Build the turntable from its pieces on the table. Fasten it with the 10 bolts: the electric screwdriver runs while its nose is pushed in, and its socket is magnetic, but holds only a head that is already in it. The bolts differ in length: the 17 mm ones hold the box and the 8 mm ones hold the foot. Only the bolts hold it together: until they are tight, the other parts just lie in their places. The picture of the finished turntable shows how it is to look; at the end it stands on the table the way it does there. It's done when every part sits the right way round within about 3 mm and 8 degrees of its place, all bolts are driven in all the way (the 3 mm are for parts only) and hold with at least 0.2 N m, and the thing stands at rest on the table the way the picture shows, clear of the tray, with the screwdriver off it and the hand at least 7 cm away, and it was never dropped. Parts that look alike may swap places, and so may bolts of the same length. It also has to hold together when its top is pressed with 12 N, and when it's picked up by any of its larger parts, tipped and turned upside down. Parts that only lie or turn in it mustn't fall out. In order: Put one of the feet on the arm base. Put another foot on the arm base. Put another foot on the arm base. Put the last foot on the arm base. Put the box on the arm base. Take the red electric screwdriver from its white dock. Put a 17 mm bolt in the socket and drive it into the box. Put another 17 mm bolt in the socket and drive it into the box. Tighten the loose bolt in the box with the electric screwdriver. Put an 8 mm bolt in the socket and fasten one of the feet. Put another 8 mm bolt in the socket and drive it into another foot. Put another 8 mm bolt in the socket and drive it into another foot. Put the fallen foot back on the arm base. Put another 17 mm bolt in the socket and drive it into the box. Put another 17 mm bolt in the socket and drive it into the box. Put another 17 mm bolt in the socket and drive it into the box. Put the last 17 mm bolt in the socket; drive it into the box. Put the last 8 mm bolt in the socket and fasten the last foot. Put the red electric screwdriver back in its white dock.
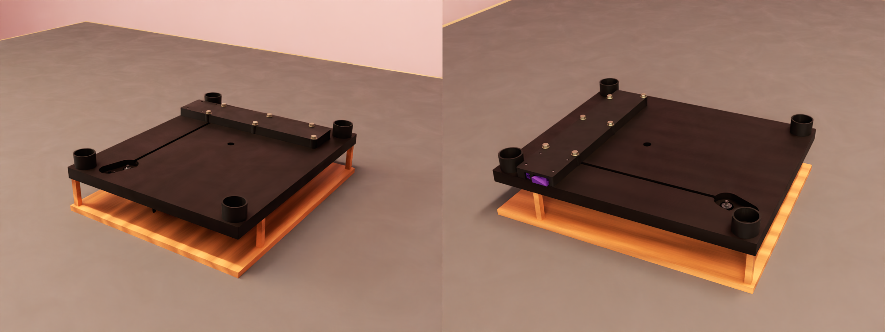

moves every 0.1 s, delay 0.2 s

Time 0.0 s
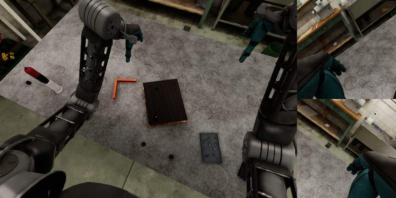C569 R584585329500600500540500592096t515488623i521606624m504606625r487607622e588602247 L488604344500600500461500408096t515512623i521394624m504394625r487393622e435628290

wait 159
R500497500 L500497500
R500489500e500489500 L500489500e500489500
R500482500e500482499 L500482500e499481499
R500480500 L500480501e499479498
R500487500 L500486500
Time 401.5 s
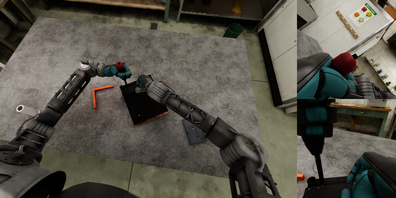C568 R484658334450587501502500600007t518532606i518563607m506543574r490540566e576606249 L479619324566496425425503434000t535438603i520464571m506465570r491468564e388625265

hold
hold
hold
hold
Li501489486
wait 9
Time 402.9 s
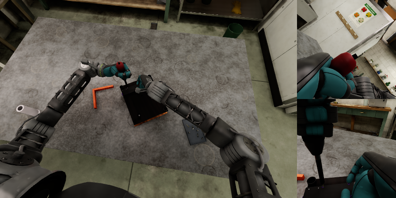C568 R484658334450587501502500600007t518532606i518563607m506543574r490540566e576606249 L479619324566496425425503434000t535438603i519464571m505465570r491468564e388625265

hold
hold
hold
hold
Li502490486
hold
hold
hold
hold
hold
Lr500490491
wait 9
Lr499490491
hold
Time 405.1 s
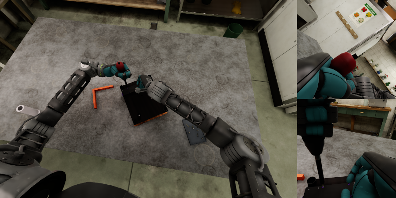C568 R484658334450587501502500600007t518532606i518563607m506543574r490540566e576606249 L479619324566496425425503434000t535438603i520464571m505465570r491468564e388625265

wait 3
Li502490485
hold
hold
L500499500501499501500
L501499500501498501500
L500498500501498500500
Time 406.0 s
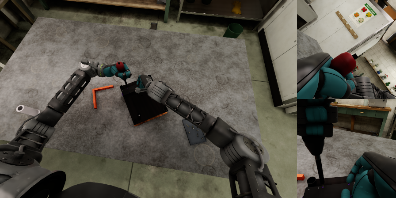C568 R484658334450587501502500600007t518532606i518563607m506543574r490540566e576606249 L479619324566496425425503434000t535438603i520464571m505465570r491468564e388625265

hold
L500500501
L500501501
L500502501
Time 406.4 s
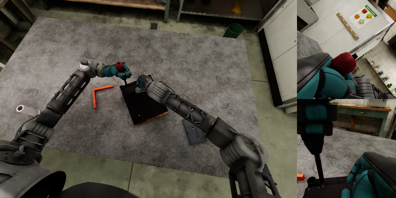C568 R484658334450587501502500600007t518532606i518563607m506543574r490540566e576606249 L479619324567496426426503433000t535438603i520464571m505465570r491468564e388625264

hold
L500499500
hold
hold
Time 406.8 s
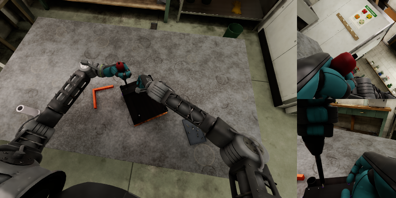C568 R484658334450587501502500600007t518532606i518563607m506543574r490540566e576606249 L479619325567496426426503433000t535438603i520464571m506465570r491468564e388626264

hold
hold
Lr499490491
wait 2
Li501490486
hold
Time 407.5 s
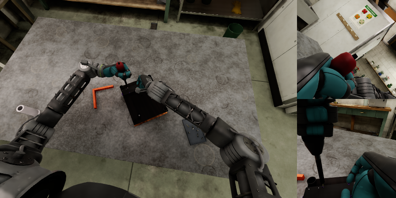C568 R484658334450587501502500600007t518532606i518563607m506543574r490540566e576606249 L479619325567496426426503433000t535438603i520464571m506465570r491468564e388626264

hold
hold
hold
hold
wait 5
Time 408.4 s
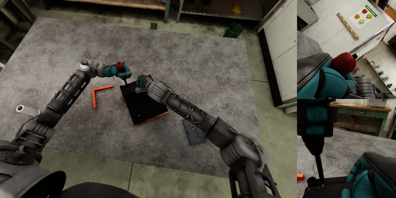C568 R484658334450587501502500600007t518532606i518563607m506543574r490540566e576606249 L479619325567496426426503433000t535438603i519464571m505465570r491468564e388626264

hold
hold
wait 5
Li502490486
hold
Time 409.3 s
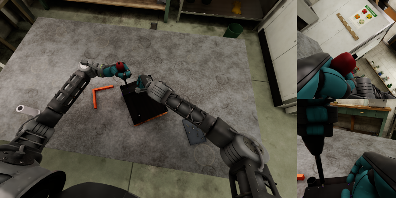C568 R484658334450587501502500600007t518532606i518563607m506543574r490540566e576606249 L479619325567496426426503433000t535438603i519464571m505465570r491468564e388626264

hold
hold
hold
hold
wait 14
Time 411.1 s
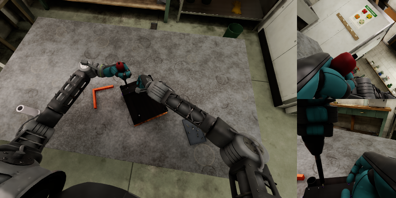C568 R484658334450587501502500600007t518532606i518563607m506543574r490540566e576606249 L479619325567496426426503433000t535438603i520464571m505465570r491468564e388626264

hold
L499499501
L499499501500501501500
L499498500500502501500
L499499500
hold
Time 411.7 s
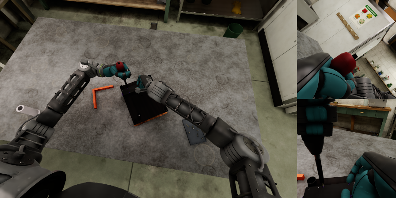C568 R484658334450587501502500600007t518532606i518563607m506543574r490540566e576606249 L479619325567496426426503433000t535438603i520464571m505465570r491468564e388625264

L500500500
L500500499
L500501499i502490485
L499501499
L499502500
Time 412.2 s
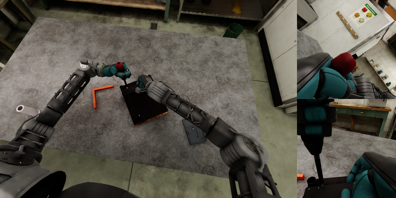C568 R484658334450587501502500600007t518532606i518563607m506543574r490540566e576606249 L479619324566496425425503434000t535438603i520464571m505465570r491468564e388625265

L500499500
hold
hold
hold
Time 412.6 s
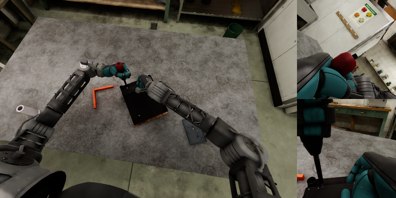C568 R484658334450587501502500600007t518532606i518563607m506543574r490540566e576606249 L479620324566497425425503434000t535438603i520464571m506465570r491468564e388625264

hold
hold
hold
hold
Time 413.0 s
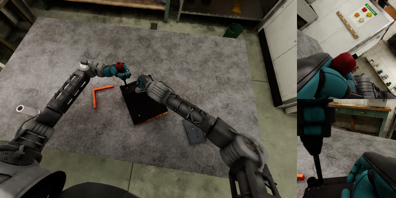C568 R484658334450587501502500600007t518532606i518563607m506543574r490540566e576606249 L479619324566496425425503434000t535438603i520464571m506465570r491468564e388625264

Li501490486
hold
hold
hold
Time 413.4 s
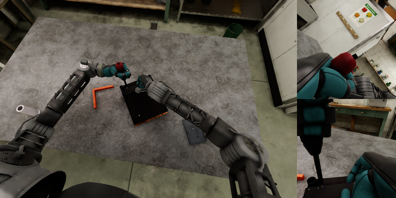C568 R484658334450587501502500600007t518532606i518563607m506543574r490540566e576606249 L479619324566496425425503434000t535438603i520464571m506465570r491468564e388625264

hold
hold
hold
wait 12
Li502490486
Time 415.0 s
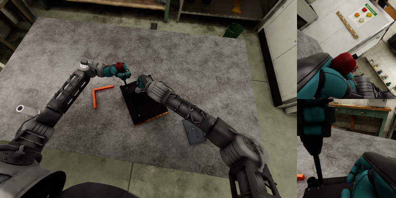C568 R484658334450587501502500600007t518532606i518563607m506543574r490540566e576606249 L479619324566496425425503434000t535438603i519464571m505465570r491468564e388625264

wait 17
Lr499490492
hold
L500499500501499500500m499492488
L500498501501498500500
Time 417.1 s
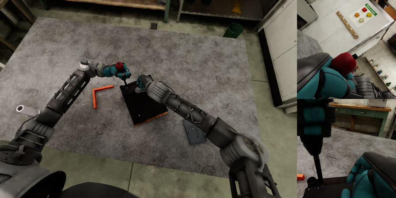C568 R484658334450587501502500600007t518532606i518563607m506543574r490540566e576606249 L479619324566496425425503434000t535438603i520464571m505465570r491468564e388625264

L500499501501498500500r499490491
hold
hold
L500501500m500491488
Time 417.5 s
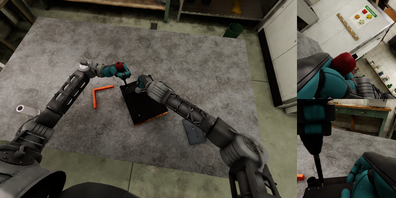C568 R484658334450587501502500600007t518532606i518563607m506543574r490540566e576606249 L479619324568496427427503432000t535438603i520464571m505465570r491468564e388626264

L500502500
L500502500
L500499500m501492488
L500499500
hold
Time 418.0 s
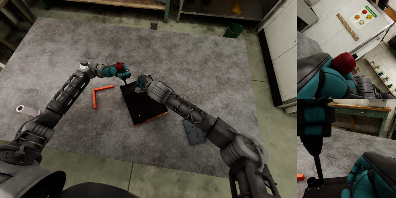C568 R484658334450587501502500600007t518532606i518563607m506543574r490540566e576606249 L479620324568497427427504432000t535438603i520464571m505465570r491468564e388626263

hold
hold
hold
hold
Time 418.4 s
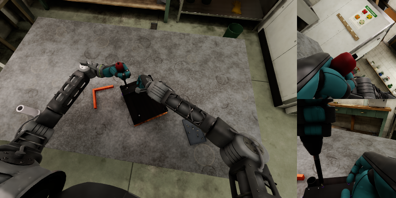C568 R484658334450587501502500600007t518532606i518563607m506543574r490540566e576606249 L479619324568496427427503432000t535438603i520464571m506465570r491468564e388626263

hold
hold
hold
hold
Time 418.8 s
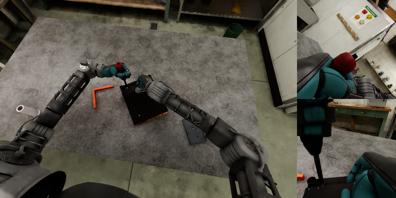C568 R484658334450587501502500600007t518532606i518563607m506543574r490540566e576606249 L479619324568496427427503432000t535438603i520464571m506465570r491468564e388626263

hold
hold
hold
hold
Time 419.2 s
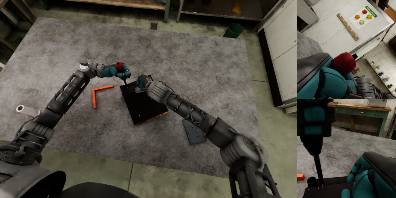C568 R484658334450587501502500600007t518532606i518563607m506543574r490540566e576606249 L479619324568496427427503432000t535438603i520464571m506465570r491468564e388626263

Lr500490491
Lm500491488
hold
hold
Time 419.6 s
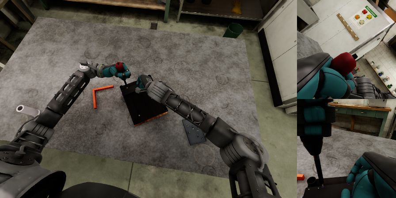C568 R484658334450587501502500600007t518532606i518563607m506543574r490540566e576606249 L479619324568496427427503432000t535438603i520464571m506465570r491468564e388626263

hold
hold
hold
hold
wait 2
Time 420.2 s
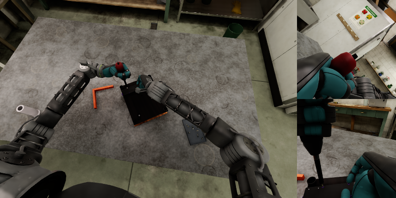C568 R484658334450587501502500600007t518532606i518563607m506543574r490540566e576606249 L479619324568496427427503432000t535438603i520464571m506465570r491468564e388626263

Lr499490490
hold
hold
Lr499490491
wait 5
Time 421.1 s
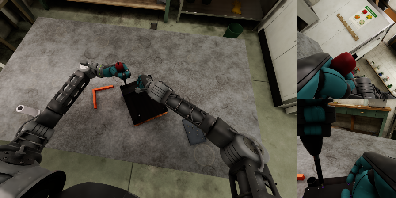C568 R484658334450587501502500600007t518532606i518563607m506543574r490540566e576606249 L479619324568496427427503432000t535438603i520464571m506465570r491469564e388626263

hold
hold
hold
hold
hold
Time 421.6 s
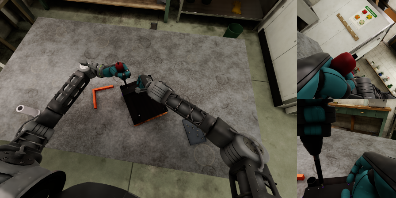C568 R484658334450587501502500600007t518532606i518563607m506543574r490540566e576606249 L479619324568496427427503432000t535438603i520464571m506465570r491469564e388626263

hold
Lm499491488
hold
Li501490485
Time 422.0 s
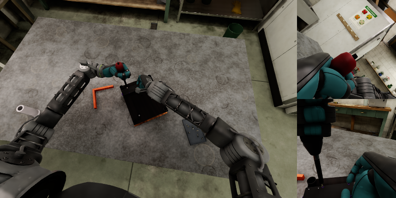C568 R484658334450587501502500600007t518532606i518563607m506543574r490540566e576606249 L479619324568496427427503432000t535438603i520464571m506465570r491469564e388626263

hold
hold
Lm500491488
L500498500500502500500
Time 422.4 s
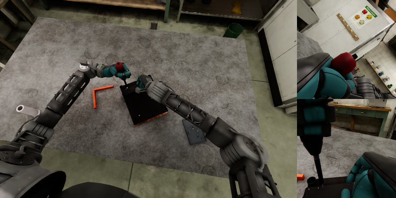C568 R484658334450587501502500600007t518532606i518563607m506543574r490540566e576606249 L479619324568496427427503432000t535438603i519464571m505465570r491468564e388626263

L500498501500503500500m501491488
L500498501
hold
L500500500
